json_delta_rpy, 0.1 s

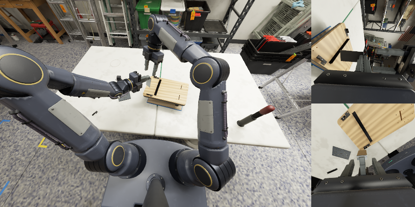R 517 85 277, -20 17 -97, -64 -76 0, 54. L 505 102 234, 73 -63 -26, 20 -17 96, 1. Base. Camera 41 8 694, 52 5 -85, 10 -100 0

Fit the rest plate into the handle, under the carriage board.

{"right": {"position": {"x": -0.9, "y": 1.7, "z": -3.7}}, "left": {"grip": 0.00}}
